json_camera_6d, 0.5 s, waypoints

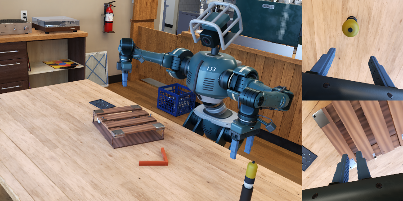R -140 -91 1743, -9 93 36, 22 37 -90, 16. L 318 185 1177, -8 93 36, -80 16 -58, 70. Base. Camera 803, 8 -93 -36
{"right": {"position": [-0.140, -0.091, 1.743], "rotation": [0.971, -0.002, 0.238, 0.222, 0.368, -0.903], "gripper": 0.016}, "left": {"position": [0.318, 0.185, 1.177], "rotation": [0.596, 0.337, -0.729, -0.799, 0.157, -0.581], "gripper": 0.070}, "base": [0.000, 0.000, 0.000]}

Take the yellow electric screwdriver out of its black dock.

{"right": {"position": [-0.140, -0.091, 1.743], "rotation": [0.972, 0.000, 0.235, 0.219, 0.364, -0.905], "gripper": 0.016}, "left": {"position": [0.361, 0.191, 1.143], "rotation": [0.715, 0.305, -0.629, -0.695, 0.209, -0.688], "gripper": 0.070}, "base": [0.000, 0.001, 0.001]}
